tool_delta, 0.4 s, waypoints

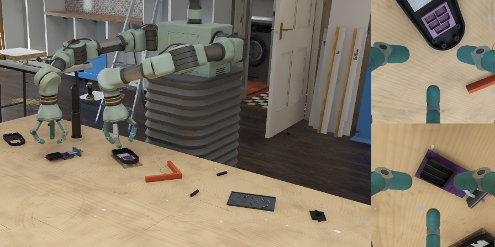R -491 614 1744, 1 100 0, 77 -1 63, 52, tips 0 -34 135, 29 17 135, -29 17 135. L -222 597 1704, 17 99 1, 86 -15 49, 60, tips 0 38 140, 33 -19 139, -33 -19 140. Base. Camera 689, 1 29 96, 100 -3 0

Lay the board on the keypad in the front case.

R496501563501500499501t500502499i499499499m501499499 L500500500500500500501t500500500i500500500m500500500 B500500500
